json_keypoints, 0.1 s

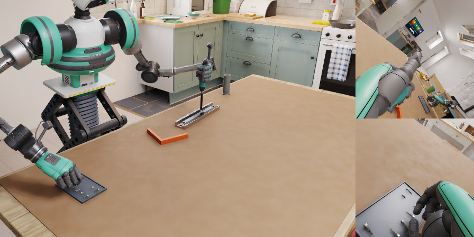R 495 -394 24, 4 24 -97, 93 35 12, 1, tips 17 35 107, 18 59 108, 6 43 74, -10 41 66, -22 39 60. L 404 322 238, -23 -97 4, -97 23 -1, 0, tips 65 -96 79, 22 -49 84, 5 -46 83, -11 -41 81, -29 -53 79. Base. Camera 1334 -843 658, -60 69 -41, 75 66 1
{"right": {"points": [491.1, -421.8, 141.0, 485.7, -397.2, 23.2, 504.9, -389.9, 25.7], "thumb": [17.5, 35.2, 106.7], "index": [18.2, 58.6, 108.2], "middle": [6.1, 43.0, 73.9], "ring": [-9.7, 40.5, 65.9], "little": [-21.6, 39.3, 60.0]}, "left": {"points": [431.8, 438.5, 233.2, 394.5, 324.1, 238.2, 414.0, 319.6, 238.3], "thumb": [64.9, -95.5, 79.3], "index": [21.7, -48.6, 83.5], "middle": [5.0, -46.3, 83.5], "ring": [-11.1, -41.4, 80.8], "little": [-29.5, -52.7, 79.3]}, "base": [0.0, 0.0, 0.000]}

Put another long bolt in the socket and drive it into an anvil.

{"right": {"points": [490.9, -422.0, 141.0, 485.5, -397.3, 23.3, 504.8, -390.0, 25.7], "thumb": [17.9, 34.7, 106.7], "index": [18.2, 58.4, 108.1], "middle": [5.9, 43.5, 73.7], "ring": [-9.7, 39.7, 65.2], "little": [-21.5, 39.3, 60.1]}, "left": {"points": [432.1, 438.5, 231.6, 394.7, 324.1, 235.7, 414.2, 319.5, 235.9], "thumb": [64.4, -95.5, 79.7], "index": [21.8, -48.9, 80.5], "middle": [5.0, -46.7, 80.4], "ring": [-11.1, -41.6, 77.9], "little": [-29.5, -52.3, 78.6]}}
